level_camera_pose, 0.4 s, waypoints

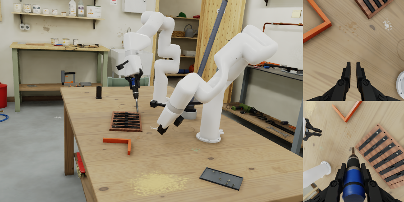R -66 322 1475, 16 90 -41, -70 40 59, 31. L 86 459 1209, -26 84 47, 58 -26 77, 12. Camera 560, 2 27 96, 100 -7 0
R483581619516590459430540559031 L521615552474584547558474577012

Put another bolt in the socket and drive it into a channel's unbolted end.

R471582638508598479445522580000 L532617540471589536492460591012
